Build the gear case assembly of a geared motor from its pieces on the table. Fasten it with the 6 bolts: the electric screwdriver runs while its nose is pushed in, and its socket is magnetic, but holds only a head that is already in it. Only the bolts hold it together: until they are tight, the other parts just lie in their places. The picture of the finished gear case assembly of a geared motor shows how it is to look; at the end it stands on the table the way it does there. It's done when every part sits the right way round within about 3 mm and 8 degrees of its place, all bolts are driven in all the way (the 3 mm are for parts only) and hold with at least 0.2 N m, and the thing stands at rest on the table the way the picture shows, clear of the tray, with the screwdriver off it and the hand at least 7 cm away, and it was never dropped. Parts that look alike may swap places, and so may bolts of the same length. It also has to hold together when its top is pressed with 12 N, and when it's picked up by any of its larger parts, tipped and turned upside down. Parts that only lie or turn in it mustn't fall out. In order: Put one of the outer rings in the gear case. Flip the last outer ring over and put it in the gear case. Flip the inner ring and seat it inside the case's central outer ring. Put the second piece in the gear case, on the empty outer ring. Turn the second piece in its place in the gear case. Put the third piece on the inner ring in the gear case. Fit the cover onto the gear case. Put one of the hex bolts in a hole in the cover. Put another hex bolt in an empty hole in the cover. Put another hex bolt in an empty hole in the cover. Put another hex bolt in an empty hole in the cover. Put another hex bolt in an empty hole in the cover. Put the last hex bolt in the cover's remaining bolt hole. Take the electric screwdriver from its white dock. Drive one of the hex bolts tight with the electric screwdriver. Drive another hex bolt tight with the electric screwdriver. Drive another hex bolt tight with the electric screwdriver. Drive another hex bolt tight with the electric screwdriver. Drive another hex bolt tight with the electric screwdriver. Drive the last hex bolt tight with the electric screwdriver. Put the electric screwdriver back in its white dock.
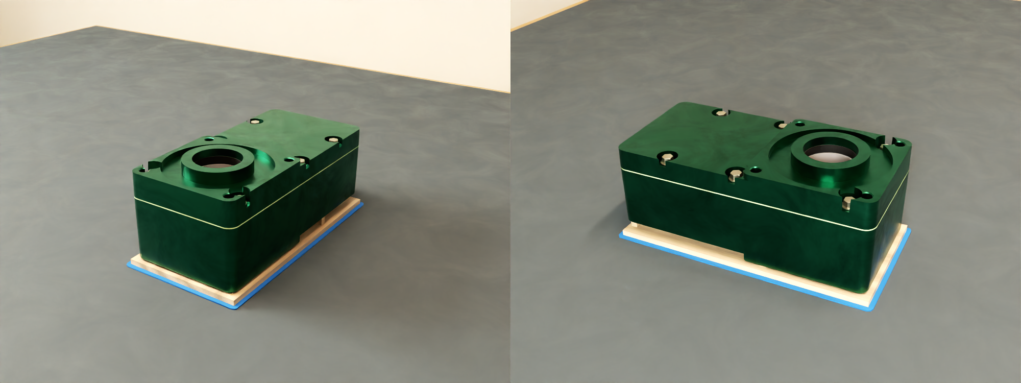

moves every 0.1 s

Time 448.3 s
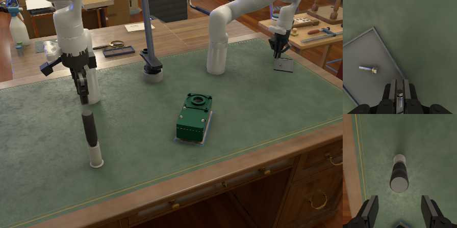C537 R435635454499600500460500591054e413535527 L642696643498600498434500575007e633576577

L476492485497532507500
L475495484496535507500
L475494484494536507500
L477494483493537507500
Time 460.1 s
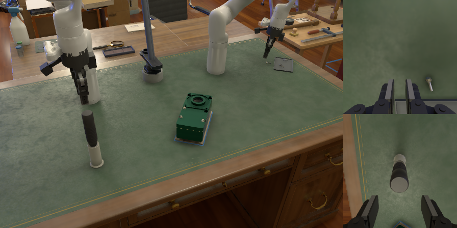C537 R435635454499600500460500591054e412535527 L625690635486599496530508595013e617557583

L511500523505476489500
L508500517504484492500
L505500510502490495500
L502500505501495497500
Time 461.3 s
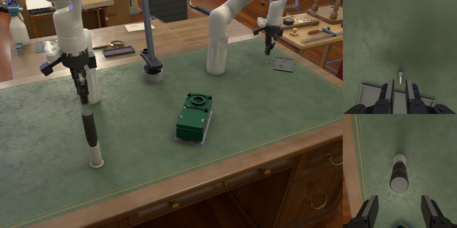C537 R435635454499600500460500591054e413535527 L629690642499600500504500600015e617556587

hold
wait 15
L500501500
L500506501
L499512501500501500500
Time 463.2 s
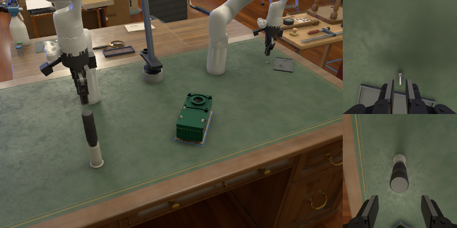C537 R435635454499600500460500591054e413535527 L629692643499600500504500600015e618556587

L497520501
L496525501500502500500
L497523501
L499516500
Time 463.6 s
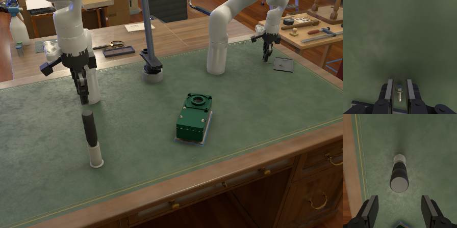C537 R435635454499600500460500591054e412535527 L628702643499600500506500600015e627562591

L499510499
L500506500
L501503500
hold
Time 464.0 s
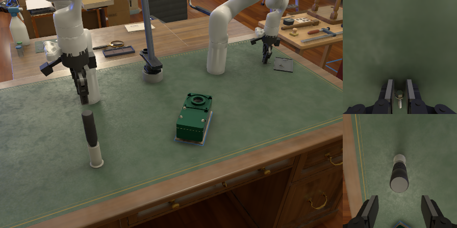C537 R435635454499600500460500591054e413535527 L628704643499600500506500600015e629564592

hold
L500500500500500500485
hold
hold
hold
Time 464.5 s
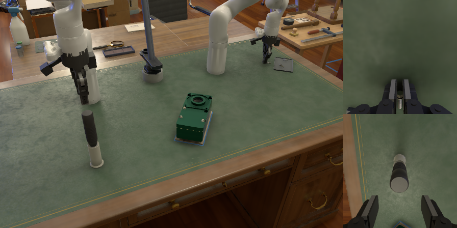C537 R435635454499600500460500591054e413535527 L628704643499600500506500600007e630564592

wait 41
L500499500
L500493500
L499486499500502500500
L495482496500509502500
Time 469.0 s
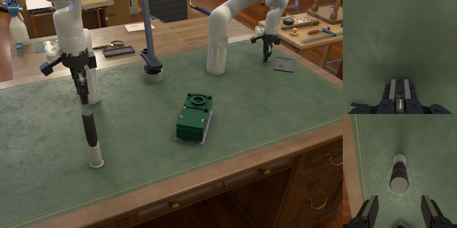C537 R435635454499600500460500591054e413535527 L628701643500600500507500600007e626561591

L491481491499518504500
L488483487499527507500
L485487483498535509500
L484489479497541510500
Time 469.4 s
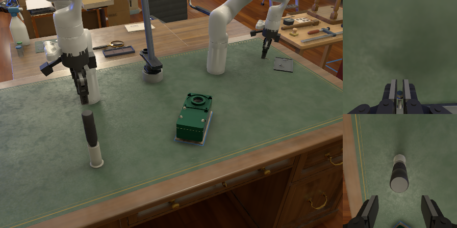C537 R435635454499600500460500591054e413535527 L623694637491600499542504591007e617555588

L485490476495545510500
L485491473493546511500
L485492471491545512500
L487492470489545511500
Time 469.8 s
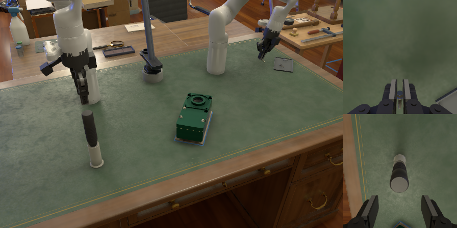C537 R435635454499600500460500591054e413535527 L617690627476597501587521545007e608551585

L488493468487544511500
L488495466485543511500
L488496464484543511500
L487497462482542511500
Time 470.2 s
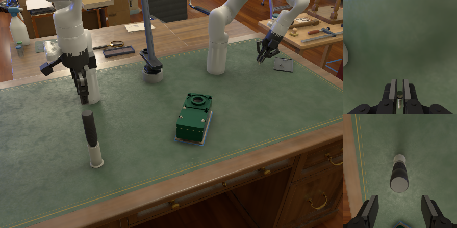C537 R435635454499600500460500591054e413535527 L612687613462592501590538478007e605549585

L485498460481541511500
L483501459480538511500
L483502458478536511500
L482502458477535510500
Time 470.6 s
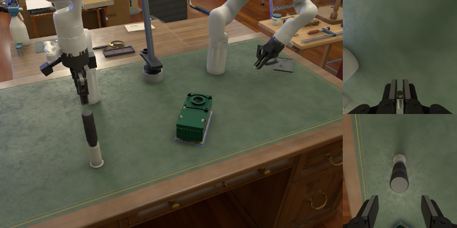C537 R435635454499600500460500591054e413535527 L605687595448586502554535424007e607551583

L480501458477534510500
L478500458476532510500
L477500458475531510500
L476499458474529510500
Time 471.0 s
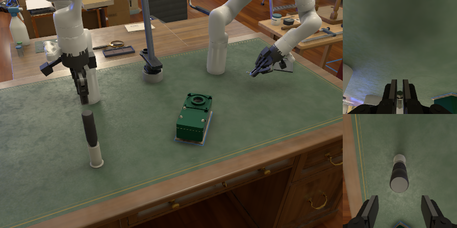C537 R435635454499600500460500591054e413535527 L596687578438578503505508400007e611554581

L476498458473528510500e512513492
L477497458473528510500
L476497457472527510500
L475496460471525510500
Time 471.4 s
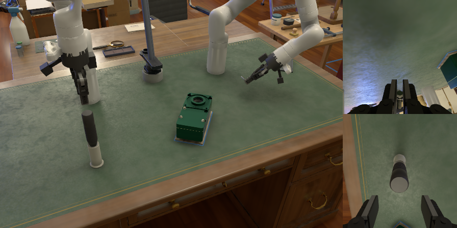C537 R435635454499600500460500591054e413535527 L586686560428569503465468412007e616560577

L474495463471524510500
L473494465471523510500
L473493466470522510500
L474492467469520510500
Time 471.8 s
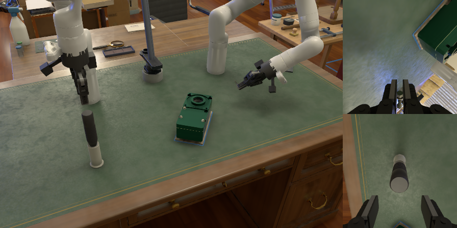C537 R435635454499600500460500591054e413535527 L575684544420560503447431450007e622566575

L474492467469519510500
L474492468470518510500
L474491470469517509500
L476490473469516509500
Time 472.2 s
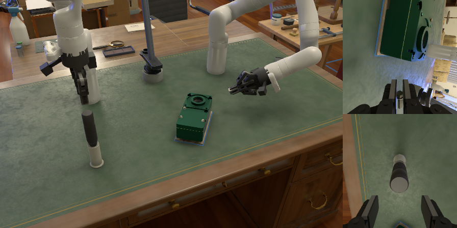C537 R435635454499600500460500591054e413535527 L564680531413549502451413502007e628575572

L477491475469515509500
L479492477469514509500
L479492478469513509500
L480492479469512509500
